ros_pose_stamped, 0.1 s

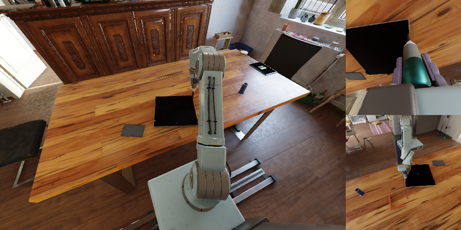R 657 -271 186, 1 0 -100, -26 -97 0, 35. Base. Camera 11 155 730, 59 -25 -77, -39 -92 0
pose: {position: {x: 0.6566, y: -0.2709, z: 0.1857}, orientation: {x: 0.991, y: -0.130, z: 0.006, w: 0.001}}
gripper: {position: 0.0353}
base: {forward: 0.0000, left: 0.0000, turn_left: 0.000}

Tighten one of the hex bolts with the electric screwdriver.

pose: {position: {x: 0.6565, y: -0.2714, z: 0.1825}, orientation: {x: 0.991, y: -0.130, z: 0.005, w: 0.002}}
gripper: {position: 0.0260}
